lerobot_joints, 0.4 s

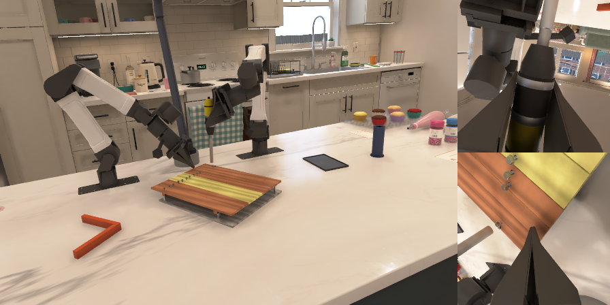R joints 79 -24 153 11 100 -79, 184 -34 53, 28 59 -76, -32 -69 -65, 0. L joints 35 -22 127 33 27 -46, 204 32 192, -26 -90 -34, 96 -28 2, 32. Camera 1169 -317 412, -88 38 -30, 41 91 -7
{"right_j1.pos": 79.0, "right_j2.pos": -24.2, "right_j3.pos": 153.1, "right_j4.pos": 11.1, "right_j5.pos": 99.6, "right_j6.pos": -79.4, "right_grip.pos": 0, "left_j1.pos": 35.0, "left_j2.pos": -21.9, "left_j3.pos": 126.6, "left_j4.pos": 33.0, "left_j5.pos": 27.3, "left_j6.pos": -45.8, "left_grip.pos": 42}

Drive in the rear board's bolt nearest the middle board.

{"right_j1.pos": 79.0, "right_j2.pos": -24.2, "right_j3.pos": 153.1, "right_j4.pos": 11.1, "right_j5.pos": 99.6, "right_j6.pos": -79.4, "right_grip.pos": 0, "left_j1.pos": 35.0, "left_j2.pos": -21.9, "left_j3.pos": 126.7, "left_j4.pos": 33.0, "left_j5.pos": 27.4, "left_j6.pos": -45.8, "left_grip.pos": 29}
